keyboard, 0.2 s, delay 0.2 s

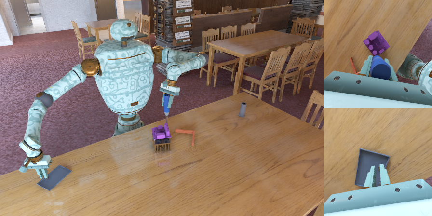R -626 881 800, 0 100 0, -100 0 -2, 13. L 14 668 1135, -21 94 -27, -77 0 64, 32. Base. Camera 930, -1 52 85, 100 2 0

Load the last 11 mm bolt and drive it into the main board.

R> a1 f4 w3 e1 x2 L> r6 x32
